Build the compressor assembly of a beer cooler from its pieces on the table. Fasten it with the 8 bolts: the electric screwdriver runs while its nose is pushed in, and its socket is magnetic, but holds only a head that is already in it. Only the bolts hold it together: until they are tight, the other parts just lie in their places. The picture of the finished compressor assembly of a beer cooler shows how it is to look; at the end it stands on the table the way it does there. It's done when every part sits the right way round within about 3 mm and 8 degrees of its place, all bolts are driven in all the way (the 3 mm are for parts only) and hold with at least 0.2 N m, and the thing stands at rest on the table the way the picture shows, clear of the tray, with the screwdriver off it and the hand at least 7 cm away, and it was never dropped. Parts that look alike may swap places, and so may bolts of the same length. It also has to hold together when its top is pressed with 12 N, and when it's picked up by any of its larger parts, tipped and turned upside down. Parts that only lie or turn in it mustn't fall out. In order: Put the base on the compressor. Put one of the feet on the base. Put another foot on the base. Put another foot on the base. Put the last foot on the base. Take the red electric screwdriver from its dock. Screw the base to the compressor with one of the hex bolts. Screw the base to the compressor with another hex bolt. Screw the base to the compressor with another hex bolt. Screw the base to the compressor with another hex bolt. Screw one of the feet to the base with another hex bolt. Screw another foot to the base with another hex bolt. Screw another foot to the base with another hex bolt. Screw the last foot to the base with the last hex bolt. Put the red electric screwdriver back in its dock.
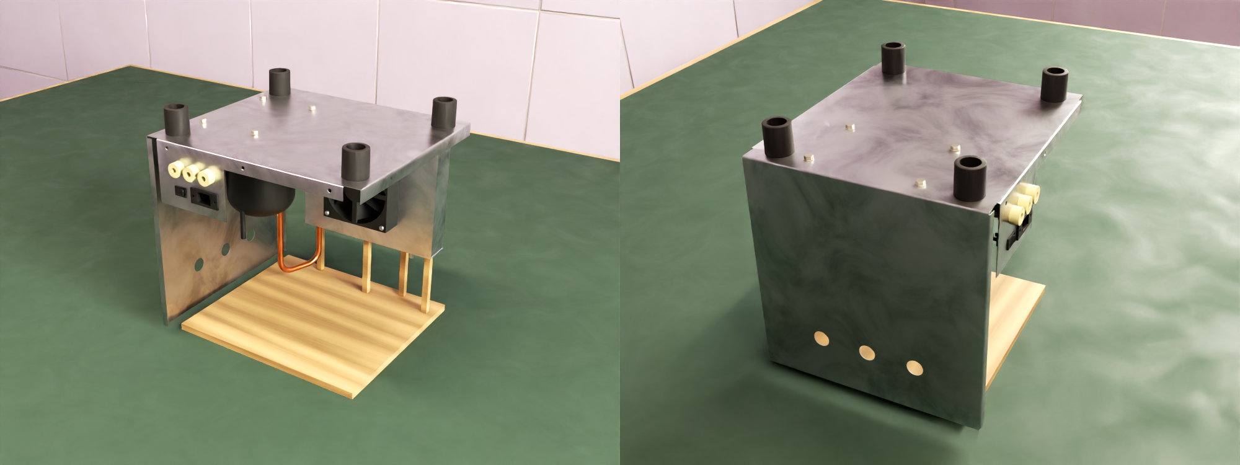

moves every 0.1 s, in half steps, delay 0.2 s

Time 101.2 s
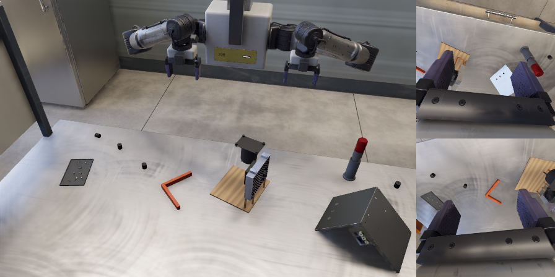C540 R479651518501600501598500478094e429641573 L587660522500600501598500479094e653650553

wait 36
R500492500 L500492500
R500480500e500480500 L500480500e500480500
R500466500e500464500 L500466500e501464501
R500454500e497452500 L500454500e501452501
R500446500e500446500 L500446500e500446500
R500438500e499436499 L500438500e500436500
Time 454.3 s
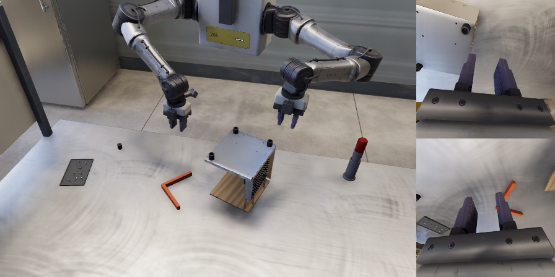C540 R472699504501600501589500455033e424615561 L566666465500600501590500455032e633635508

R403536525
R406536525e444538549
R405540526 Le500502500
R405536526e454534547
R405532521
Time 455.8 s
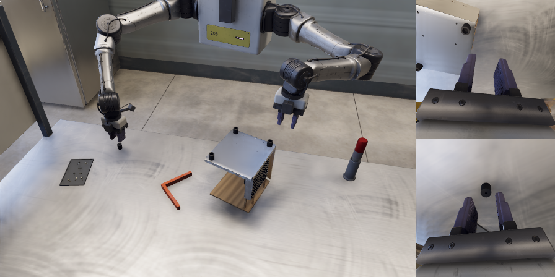C540 R404728522501600501589500455033e397636589 L566666465500600501590500455032e633633509

hold
hold
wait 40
R500502500
R500512500
R500526500
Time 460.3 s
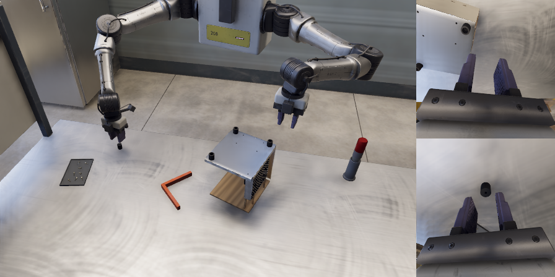C540 R404728521500600501589500455033e397635589 L566666465500600501590500455032e633633509

R501536499
R501540499501500499500
R500532500
R499524501
R499514501
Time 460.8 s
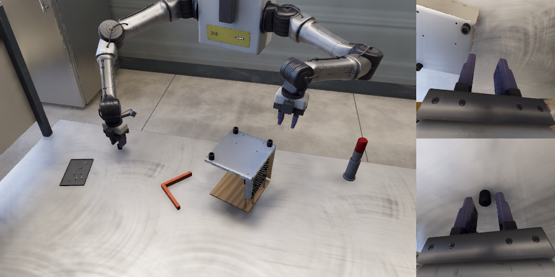C540 R404735521501600501589500455033e399640587 L566666465500600501590500455032e633633509

hold
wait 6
R500500500500500500467
hold
hold
hold
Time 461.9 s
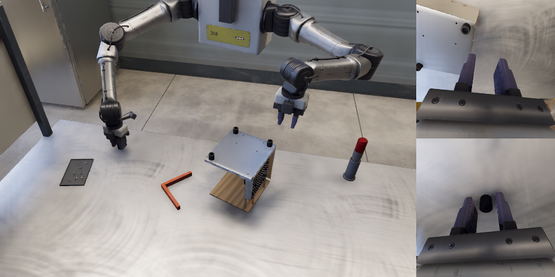C540 R403738521501600501589500455033e400643587 L566666465500600501590500455032e633633509

hold
hold
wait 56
R503490500 L497500503501500501500
R506470497499502499500 L492498506507502507500
R522452493494502495500e486464509 L483494509513504515500
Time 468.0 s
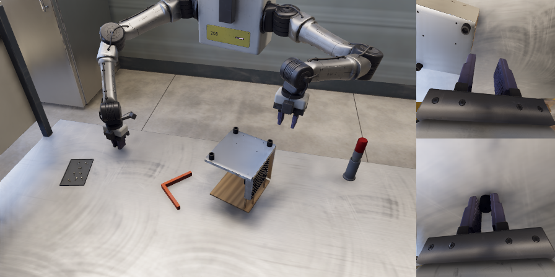C540 R404738521501600501589500455019e400643587 L566666465500600501590501455032e633633509

R553442489488504483500 L475492512518506522500
R582438485482506475500 L470490518519508526500
R591438484479508473500 L468490520521508527500
R593438482479508473500e487478518 L470490518521508527500
R593434482479508473500 L471488517521508527500
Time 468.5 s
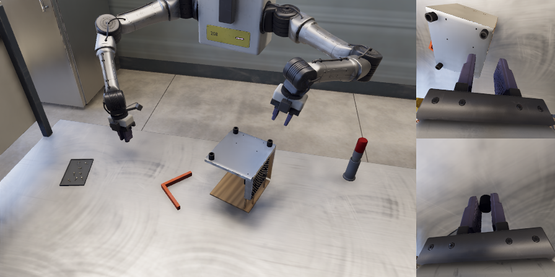C540 R416724519513599491587484453019e396636590 L560664468484597515585522453032e633634508

R593434482479506473500 L471488517522508529500
R591436481478506471500 L470488518522506529500
R590440482478508471500e497490506 L471488520522506526500
R590438482479508473500 L471486520522508526500
R590436482479506473500 L471486517521508527504
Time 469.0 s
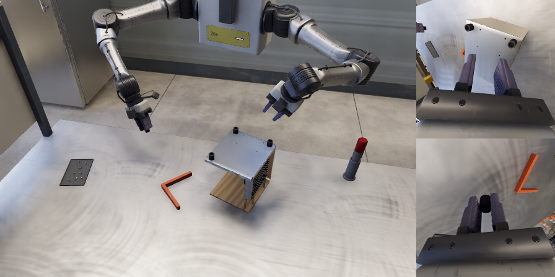C540 R440707514535589470576455453019e393632595 L552661473462585536573551455032e632637508

R590440485479506473500 L471488517521508527500
R590436485478508471500e505492488 L471484520522508529500
R591434484478508471500 L472484518522508529500
R591434484479506473500 L472486518522508526504
R590434485479506473500 L474484517522506526500
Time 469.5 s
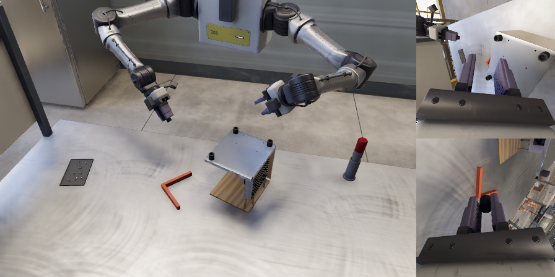C540 R464691509552570451558429460019e394629593 L545657478446564555554576463036e629640507

R589436487479508473500 L474486517521506527500
R587434488478508471500 L474484517521508527500
R587434485478508471500 L475484518522508529500
R586432481478508471500 L475484518522508529503
R587432480479508473500e555594470 L474484519521508527500e484524496
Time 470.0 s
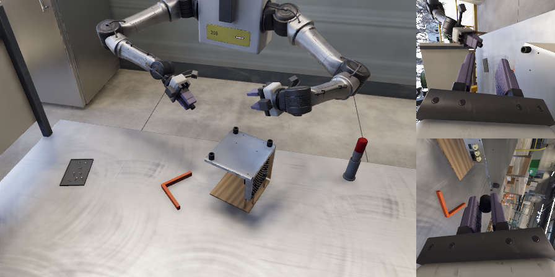C540 R487673506563545437536411473019e398641589 L538652483438538569531592477036e625647507

R584432483478508474500 L472484518522508526494
R584430485478508474500 L472484518522508526500e473542500
R582432485479508473500 L471484522519506523500e470552505
R572442487481508474500 L471490525513504518500e473550508
R556456489485506481500 L473494527507502510500e478542509
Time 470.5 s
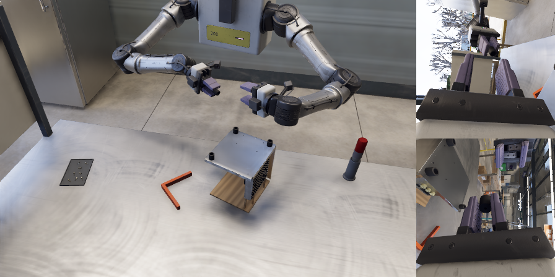C540 R510655501566516426512401490019e413665582 L531648488438507578506600496034e620655506

R537472493491504489500 L478498523
R514488497496502496500
R503498500 L497500503
hold
hold
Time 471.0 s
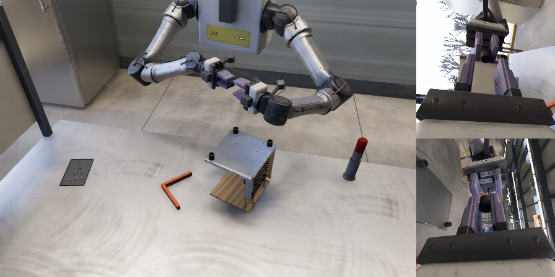C540 R520647499564501423500400499019e429677577 L526647493439500579500600501033e616663508

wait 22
L495502506e494512503
L486502515
L482502519e487520505
R500500500 L485500519
L487500518e490516505
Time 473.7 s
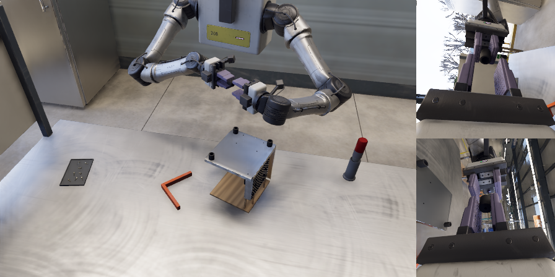C540 R520647499564501423500400499019e429677577 L524647495439500579500600501033e615665508

L488500513
L492498509
hold
hold
hold
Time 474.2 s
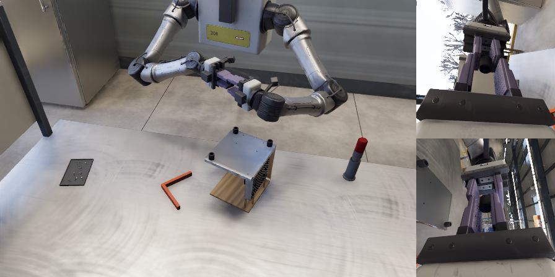C540 R520647499564501423500400499019e429677577 L521647499439500579500600501033e613668509

hold
hold
hold
hold
L500500500500500500466
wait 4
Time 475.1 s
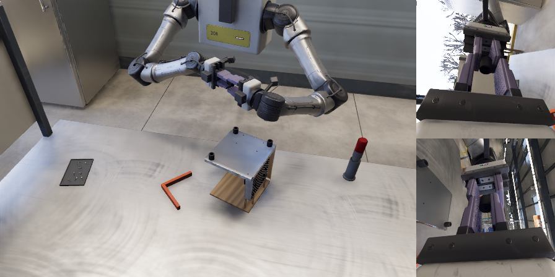C540 R520647499564501423500400499019e429677577 L521647499439500579500600501031e613668509

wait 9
R500500500500500500514
hold
hold
hold
hold
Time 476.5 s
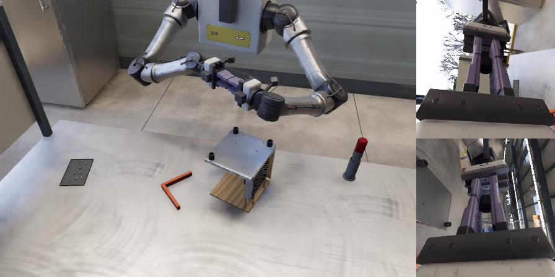C540 R520647499564501423500400499022e429678577 L521647499439500579500600501019e613668509

hold
R500500500
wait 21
R499500501 L501502499
R492500512 L512504484499500499500
R481500526 L523506467496498496500
R472502536 L519514455490496488500
R468502541e463502534 L510524454484494477500
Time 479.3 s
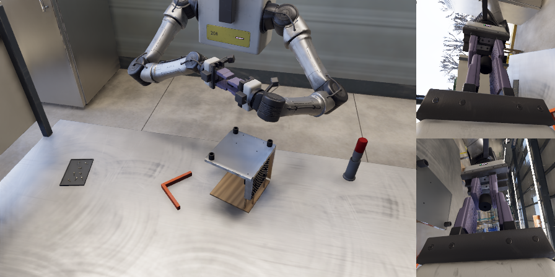C540 R519647500564501423500400499033e428678578 L522647498439500579501600500019e613668509

R470502535 L504532455478492471500
R478500526 L504532455476492470500
R489500515 L507534454478492471500
L505534456478492471500
L505532456476492470500
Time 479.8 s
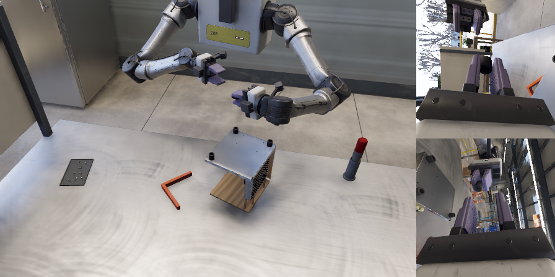C540 R512647509564501423500400499033e420679585 L525654486437524574520597485019e613661505

R500500500 L505532456476492470500
L507532454476492473500
L507532454476492473500
L507530454476492470500
L507530454476492470500
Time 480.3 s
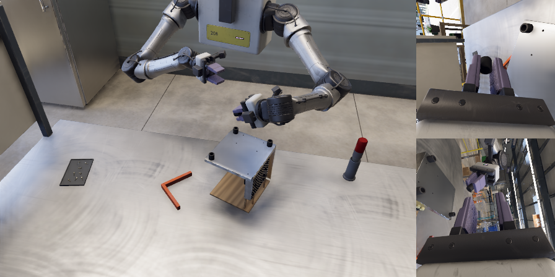C540 R512647510564501423500400499033e420679586 L526663474442554561545583469019e610655502

L510530454478492471500
L511530456478492471500
L510528454476492470500
L508528453475492471500
L509528452476492473500e481476488
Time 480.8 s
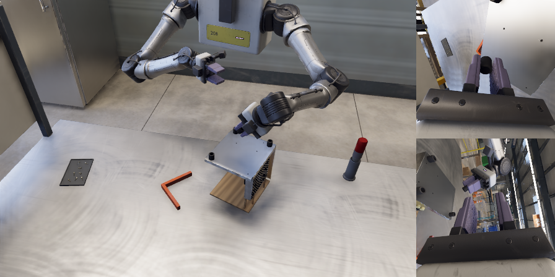C540 R512647510564501423500400499033e420679586 L529671461456579543567560457019e605649499

L509526452478492471500
L511526450476492470500
L511530450476492470500
L512530451476492473500
L511528453476492473500
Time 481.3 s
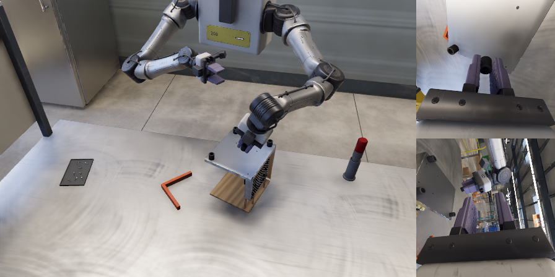C540 R512647510564501423500400499033e420679586 L531678448477595521583530453019e599644496

L508532461481492477500
L506538473485494481500
L504536487
L500532497497500497500
L501520499
